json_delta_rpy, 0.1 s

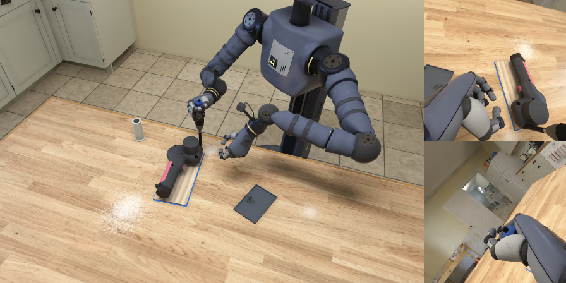R 546 91 267, 34 94 2, 94 -34 7, 0, tips 37 64 102, 20 37 70, 5 36 70, -9 33 69, -23 31 67. L 508 157 150, 26 -72 -64, -69 -60 40, 5, tips 18 -33 107, 18 -61 108, 7 -44 74, -10 -40 66, -21 -39 59. Base. Camera 992 856 1016, -38 -60 -70, -84 53 0

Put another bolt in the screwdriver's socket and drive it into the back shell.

{"right": {"position": {"x": -0.1, "y": 0.6, "z": -0.9}}, "left": {"grip": 0.04}}
